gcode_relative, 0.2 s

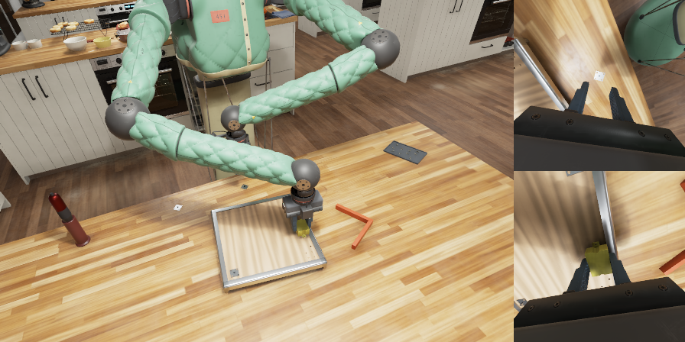R 817 -38 62, -1 0 -100, 14 99 -1, 36. L 503 -129 97, 0 0 -100, -74 67 0, 38. Base. Camera 1391 -356 821, -74 24 -63, 36 93 -7

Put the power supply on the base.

T1 G91 G1 X0.5 Y0.9 Z-2.5 A0.0 B0.0 C0.0 S26.0
